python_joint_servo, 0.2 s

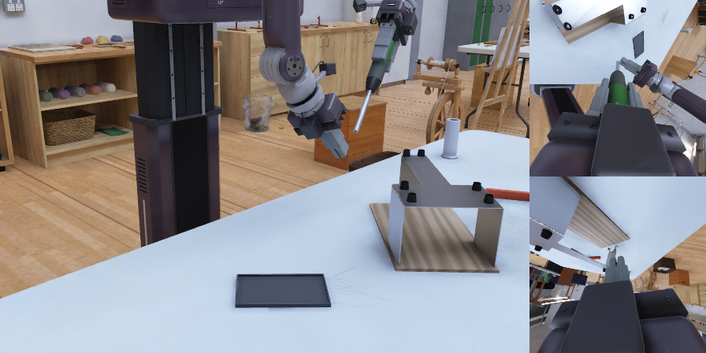R joints -2 61 35 82 102 38 -24, 434 -37 926, 14 61 -78, -94 -16 -30, 2. L joints 14 35 27 110 81 41 -78, 409 126 1081, 16 -63 -76, 19 -74 65, 32. Torso joints 917. Base. Camera 1084 -903 1231, -67 67 -32, 71 71 1
right.servo_j([-0.041, 1.057, 0.605, 1.430, 1.784, 0.671, -0.412])
right.gripper.move(0.002)
left.servo_j([0.238, 0.607, 0.473, 1.917, 1.416, 0.721, -1.355])
left.gripper.move(0.032)
torso.move(0.917)
base.move(0.000, 0.000, 0.000)

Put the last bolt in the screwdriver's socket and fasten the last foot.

right.servo_j([-0.064, 1.065, 0.589, 1.452, 1.819, 0.724, -0.263])
right.gripper.move(0.000)
left.servo_j([0.233, 0.620, 0.494, 1.905, 1.451, 0.737, -1.392])
left.gripper.move(0.022)
